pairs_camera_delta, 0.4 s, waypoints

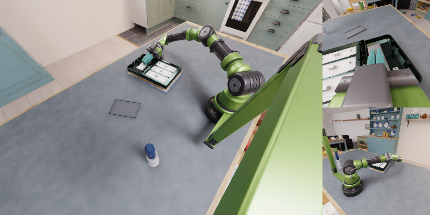R -109 -303 756, -64 75 -14, -74 -56 36, 6. Camera 533, 0 -55 -84

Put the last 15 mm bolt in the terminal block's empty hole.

position x=+0 y=-1 z=-2 rotation rx=+1.5 ry=+1.3 rz=-0.8 grip=-6
